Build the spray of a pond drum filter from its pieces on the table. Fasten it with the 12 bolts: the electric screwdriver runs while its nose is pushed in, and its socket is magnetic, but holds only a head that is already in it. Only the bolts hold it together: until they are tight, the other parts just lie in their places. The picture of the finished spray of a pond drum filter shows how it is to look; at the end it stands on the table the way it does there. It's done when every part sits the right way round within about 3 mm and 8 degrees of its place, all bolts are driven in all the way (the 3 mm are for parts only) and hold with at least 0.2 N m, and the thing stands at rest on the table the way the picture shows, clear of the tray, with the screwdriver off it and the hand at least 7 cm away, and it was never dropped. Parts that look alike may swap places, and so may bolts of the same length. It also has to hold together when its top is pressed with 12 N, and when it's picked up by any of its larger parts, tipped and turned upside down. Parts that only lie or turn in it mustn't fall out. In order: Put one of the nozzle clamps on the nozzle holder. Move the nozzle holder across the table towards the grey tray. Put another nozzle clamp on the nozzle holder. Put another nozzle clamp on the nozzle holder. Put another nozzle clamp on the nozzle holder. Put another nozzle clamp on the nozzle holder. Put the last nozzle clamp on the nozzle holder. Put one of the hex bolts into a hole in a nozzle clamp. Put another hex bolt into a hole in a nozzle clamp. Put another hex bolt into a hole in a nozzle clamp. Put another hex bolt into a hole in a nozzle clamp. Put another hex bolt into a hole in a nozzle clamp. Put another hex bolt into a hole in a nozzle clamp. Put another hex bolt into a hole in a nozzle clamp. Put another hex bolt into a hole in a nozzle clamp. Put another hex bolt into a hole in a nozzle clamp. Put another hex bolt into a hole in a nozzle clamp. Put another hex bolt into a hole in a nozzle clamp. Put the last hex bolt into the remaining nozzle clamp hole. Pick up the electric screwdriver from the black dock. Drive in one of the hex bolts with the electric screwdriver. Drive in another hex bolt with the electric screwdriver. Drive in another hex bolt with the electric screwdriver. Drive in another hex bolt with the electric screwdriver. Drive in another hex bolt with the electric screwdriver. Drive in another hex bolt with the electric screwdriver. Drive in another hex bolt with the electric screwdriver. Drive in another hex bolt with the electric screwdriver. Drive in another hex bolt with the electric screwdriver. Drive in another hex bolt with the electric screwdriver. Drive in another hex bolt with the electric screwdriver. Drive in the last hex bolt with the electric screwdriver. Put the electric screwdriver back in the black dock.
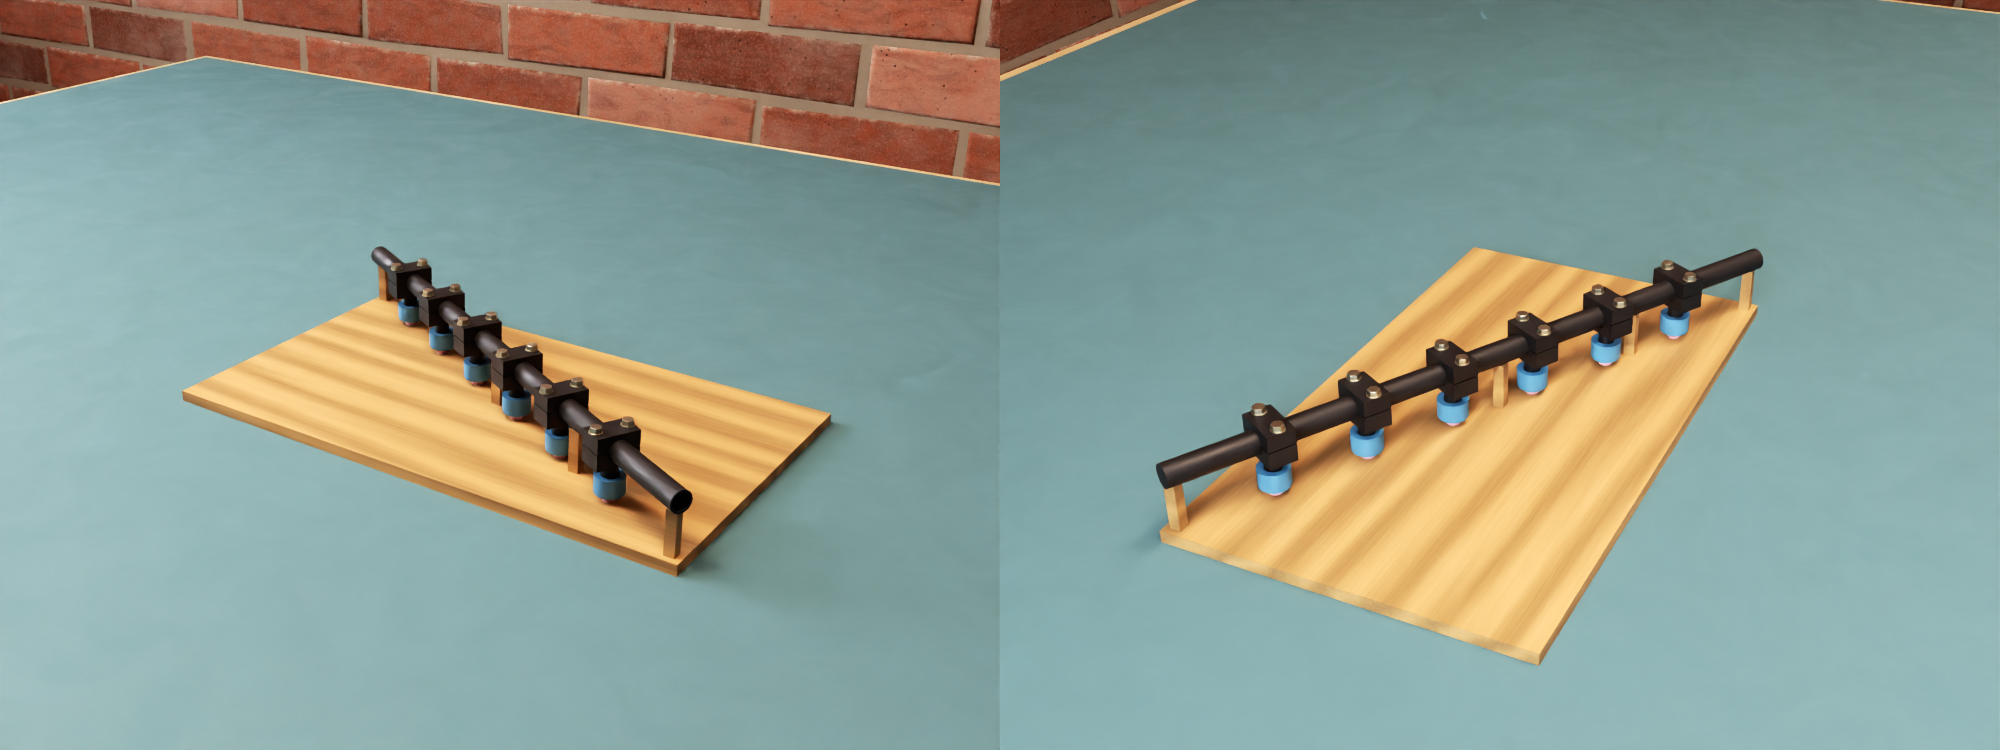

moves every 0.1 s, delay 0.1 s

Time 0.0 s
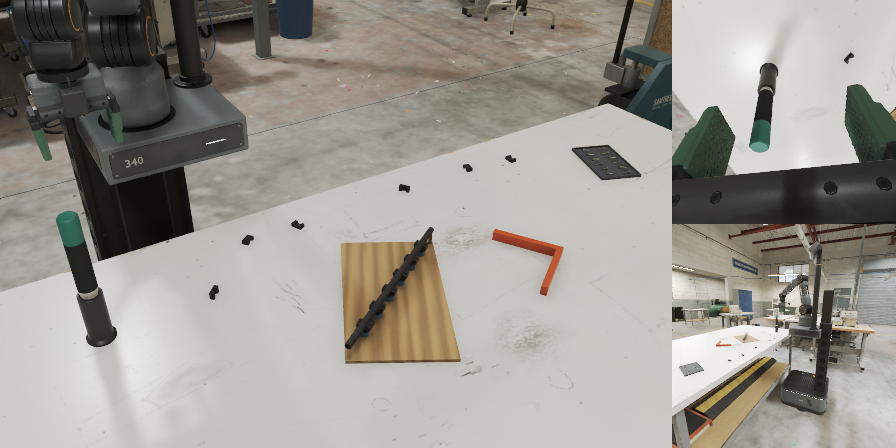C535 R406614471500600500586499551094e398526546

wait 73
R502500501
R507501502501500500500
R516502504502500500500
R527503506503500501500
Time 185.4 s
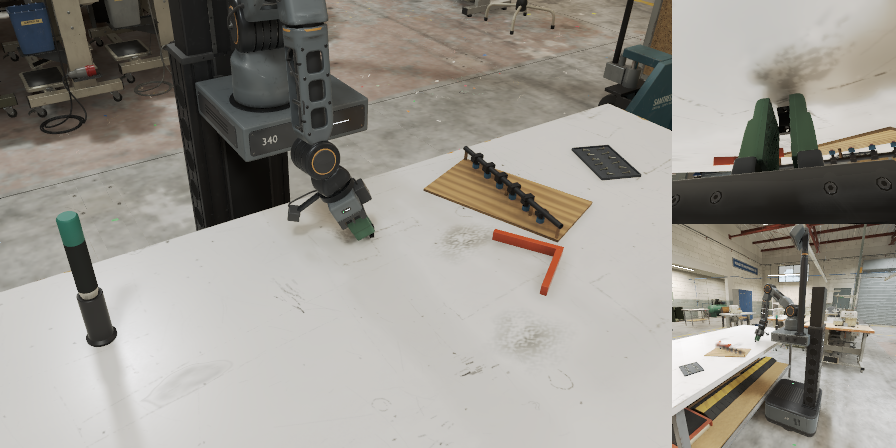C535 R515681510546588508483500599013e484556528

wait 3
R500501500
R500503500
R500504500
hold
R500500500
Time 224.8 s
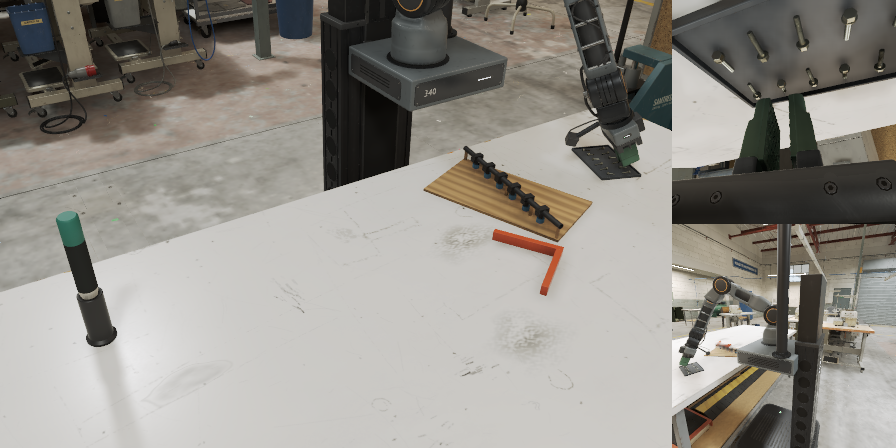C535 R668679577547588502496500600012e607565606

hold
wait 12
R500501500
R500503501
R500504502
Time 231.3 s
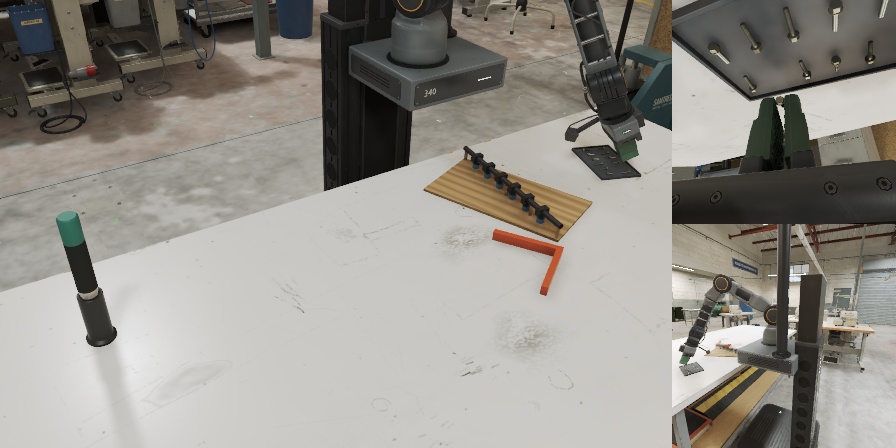C535 R667676577546589502497499600006e606563607

R479499494499497510500
R474498492499497513500
R469498492499497516500
R464498493499496518500
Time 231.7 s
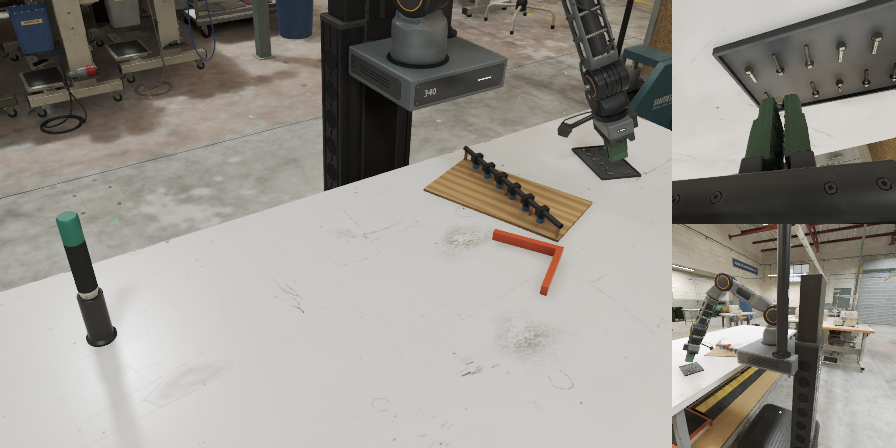C535 R659676575533594502493500600006e604561606

R458496493498495521500
R451496494497494525500
R446496495495494527500
R445496498494493528500
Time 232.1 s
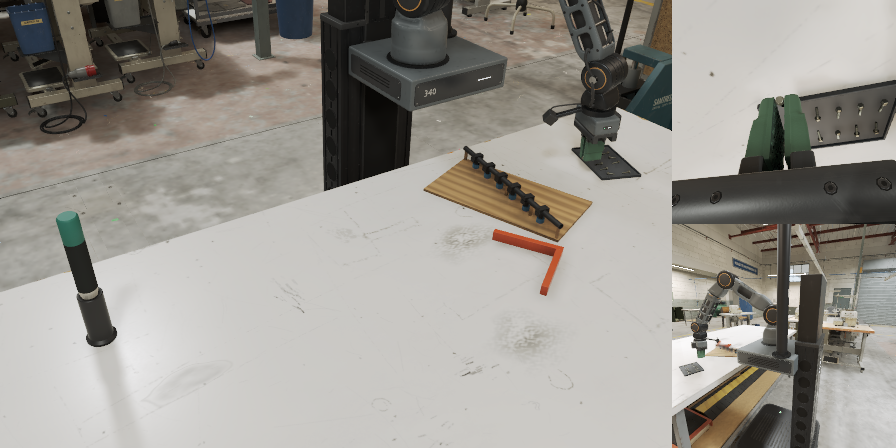C535 R640674572502600501485499599006e601558606

R444496501494493528500
R445496505494493528500
R447496508493493528500
R450495511492493528500
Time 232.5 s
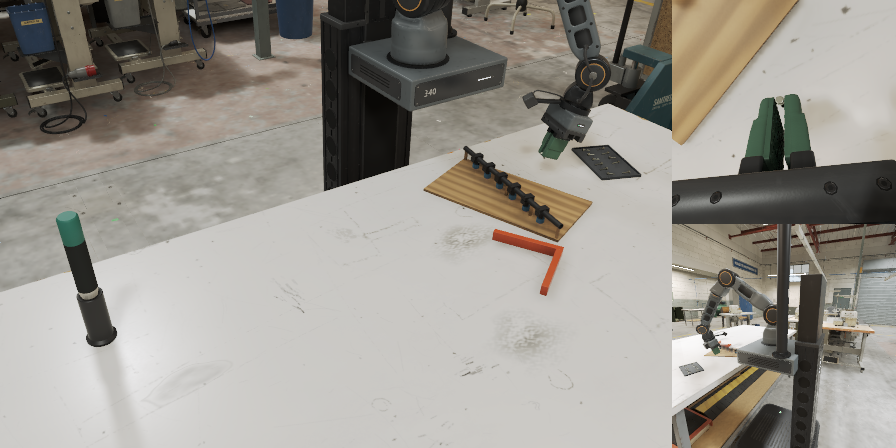C535 R616673572463592490475500597006e600556607

R453495513492494527500
R459496513492494523500
R466496512493495519500
R477497509496497513500
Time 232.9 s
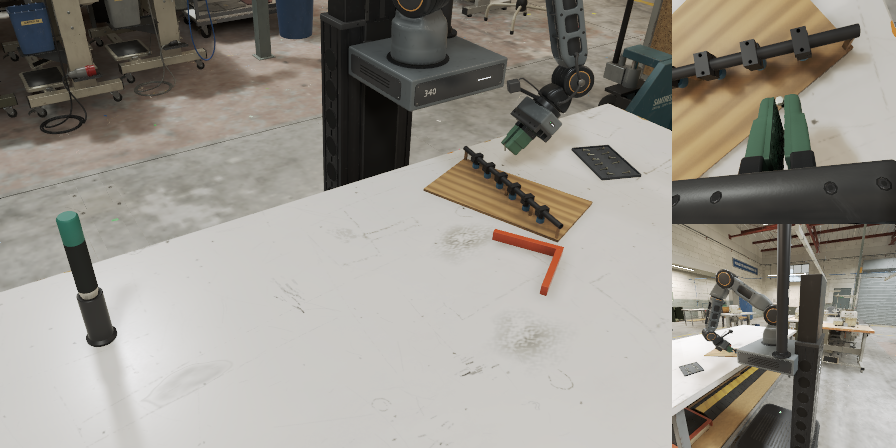C535 R596671576433570475466501594006e603558609

R487499506498499507500
R494500503499500504500
R498500501
hold
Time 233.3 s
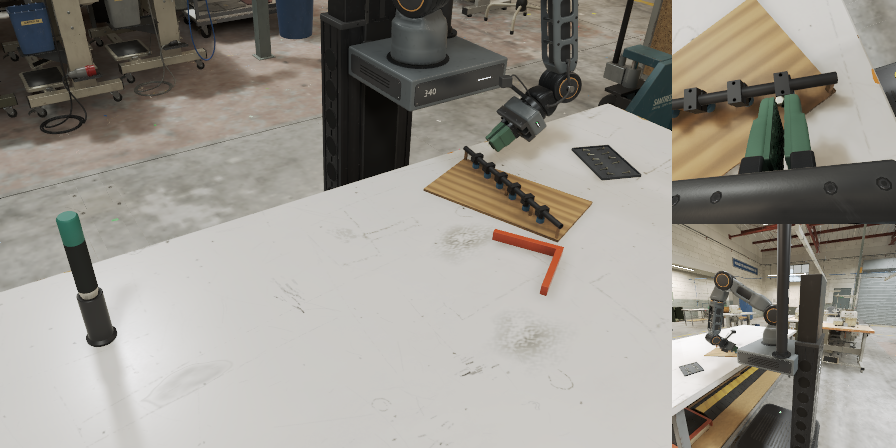C535 R589670579425559470463501593006e606560610

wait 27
R499500500
R496503498
R492505496
R491506496
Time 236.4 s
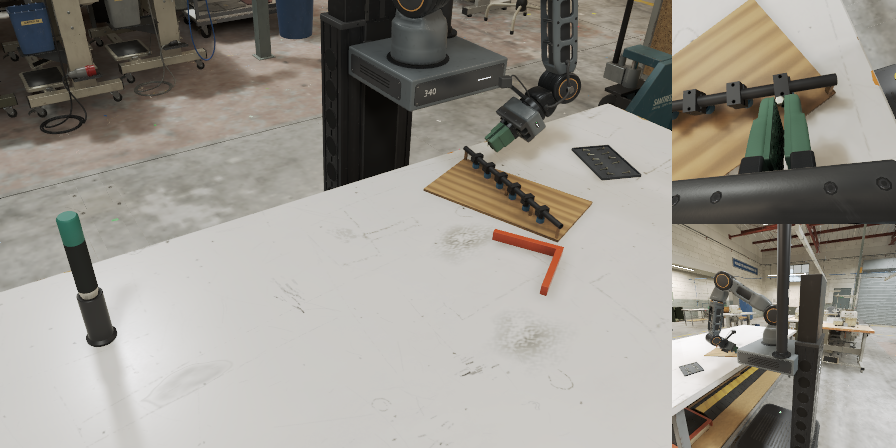C535 R588670579425559470463500593006e605560609

R492505497
R495503498
R498502498
hold
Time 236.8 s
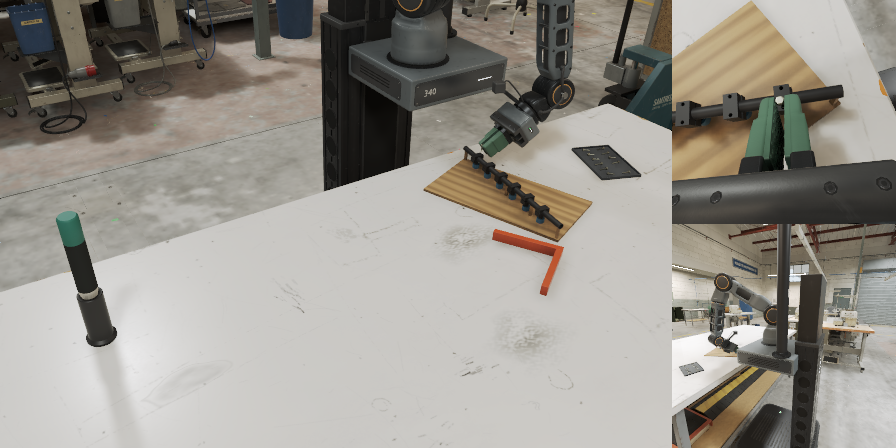C535 R585673577425559470463500593006e605562607

R500501500
hold
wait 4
R500501500
hold
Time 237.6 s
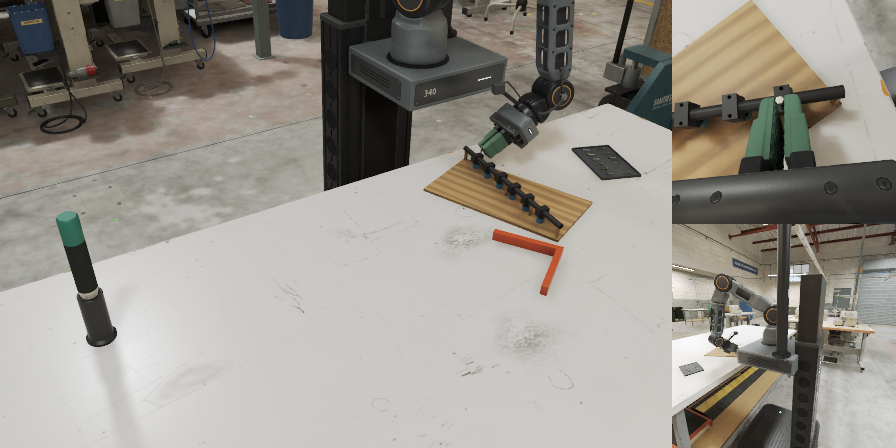C535 R585673577425559470463500593006e605562607

R500502499
R500503499
R500503500
R500502501
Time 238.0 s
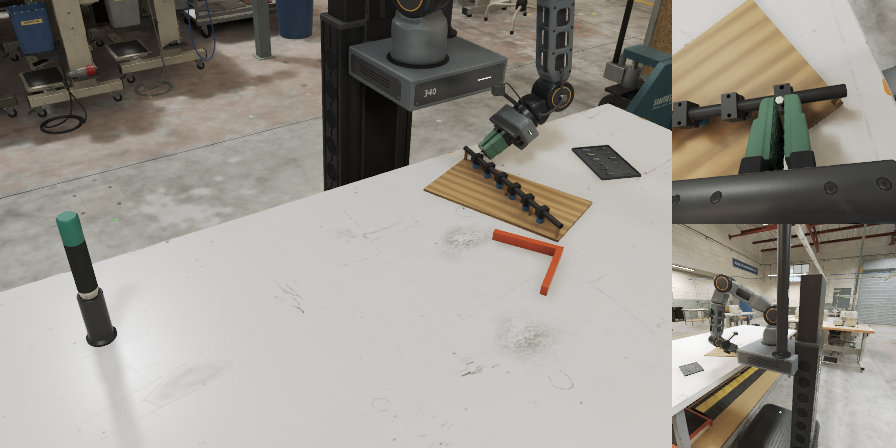C535 R585674577425559470463500593006e605563606

R500500500
hold
hold
hold
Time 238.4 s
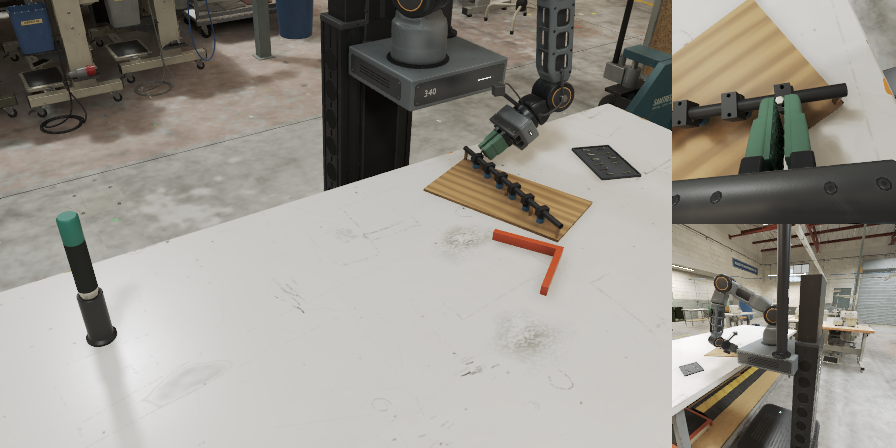C535 R585674577425559470463500593006e605563606

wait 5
R500501500
hold
hold
R500501499
R501501499
hold
R501501500
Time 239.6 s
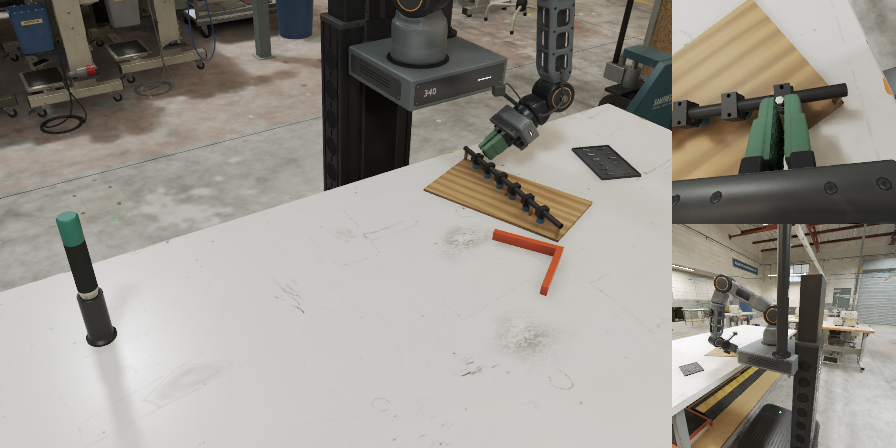C535 R585674577425559470463500593006e605563606

hold
R501501501
R500501501
hold
R499501500
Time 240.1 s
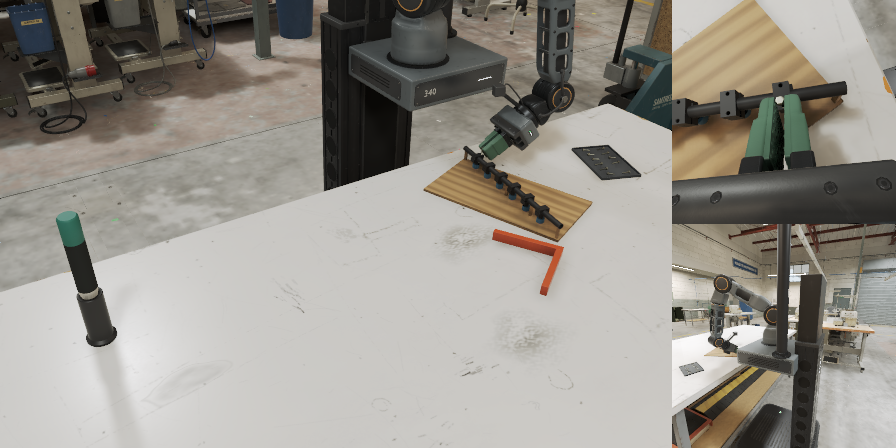C535 R585674577425559470463500593006e605563606

hold
R500501500
R500501501
R500501501
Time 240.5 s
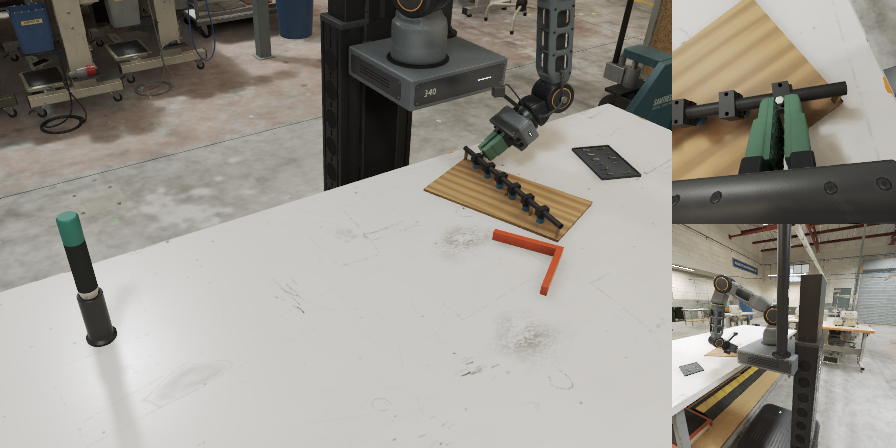C535 R585675577425559470463500593006e605563606

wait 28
R500500500500500500514
R500500500500500500506
hold
hold
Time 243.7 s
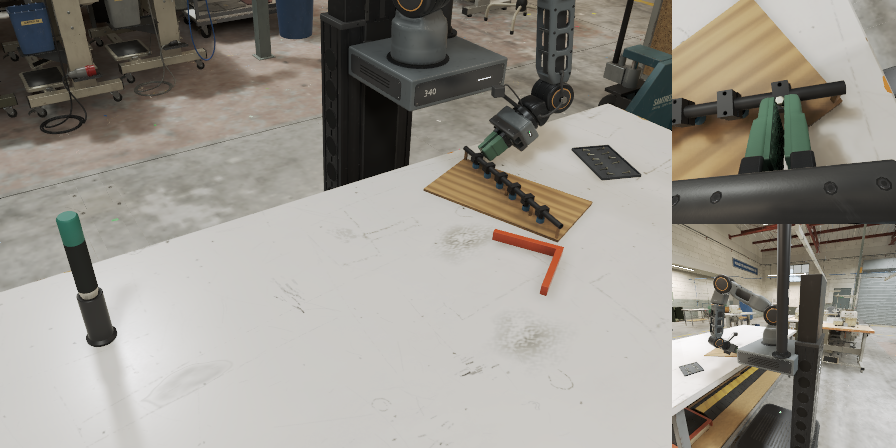C535 R585675577425559470463500593006e606564606

hold
hold
R500498500
R501492500
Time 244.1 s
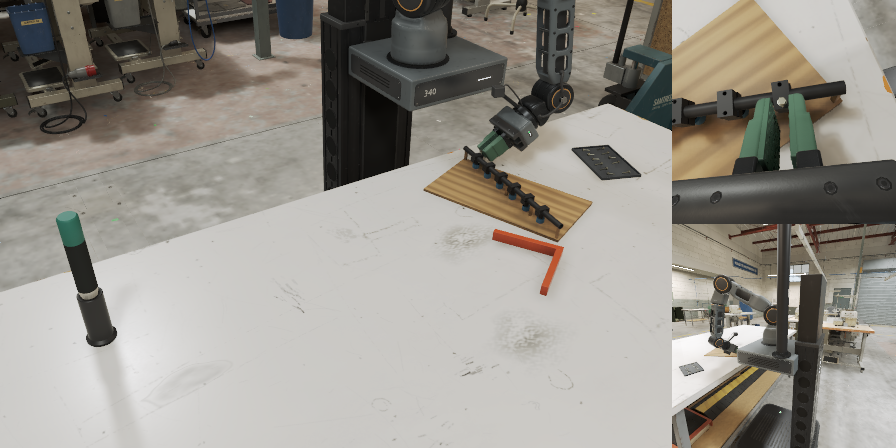C535 R585675577425559470463500593012e606564606

R506490498499499497500
R515496494496498489500
R526504488493497482500
R537510484492496476500
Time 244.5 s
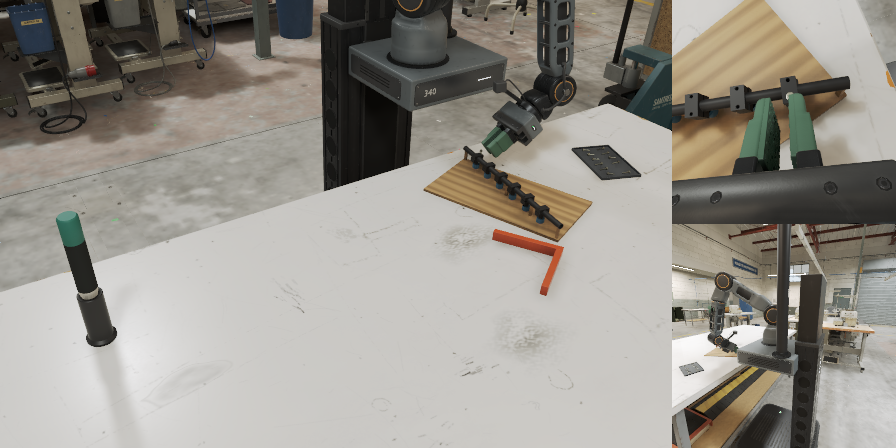C535 R588672576430564467462506592012e604560608

R546513484493496473500
R551511487496497471500
R554509491498497470500
R556507495501496470500
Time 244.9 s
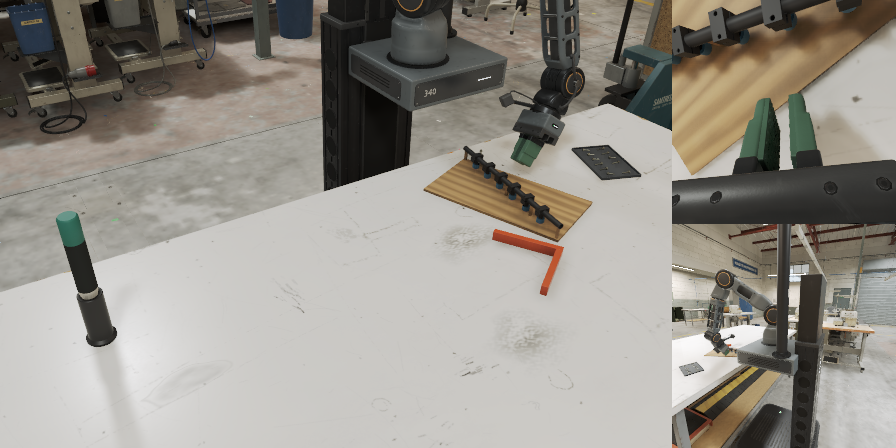C535 R607677570461581457464529589012e603557610

R558505499504496471500
R558503503507497472500
R556501508510497473500
R554498513513496474500
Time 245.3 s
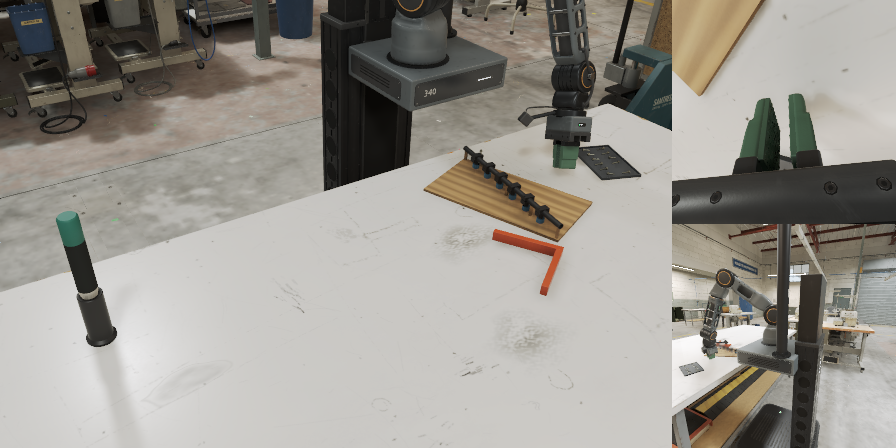C535 R632680569500592461475538589012e603557610

R548496514513496478500
R534496514512497485500
R524496513510497490500
R520496512510497493500
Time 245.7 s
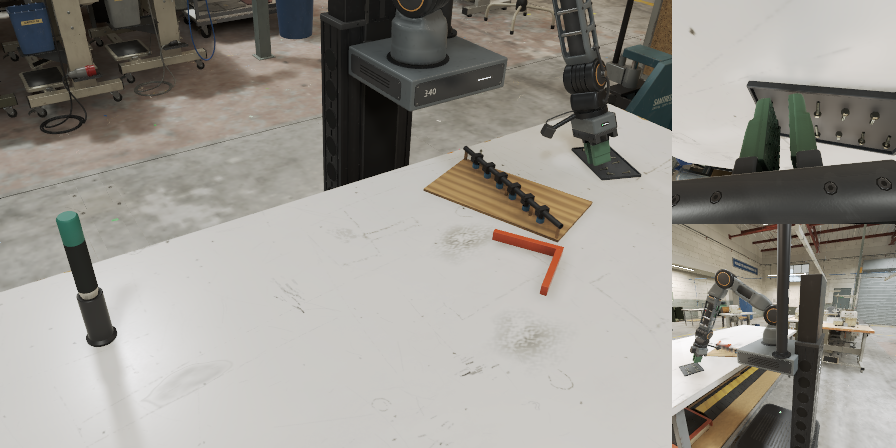C535 R652679575531593479482528594012e604558610

R520496512510497493500
R521498516512497493500
R524500522516496493500
R519503522515496495500
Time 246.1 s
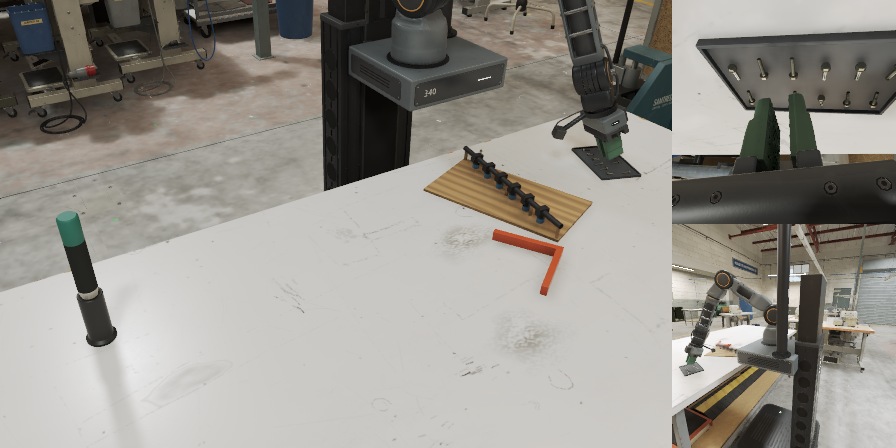C535 R661677581542591495480515597012e605559610

R510506515510497497500
R503506507505499499500
R501503502502500500500
hold
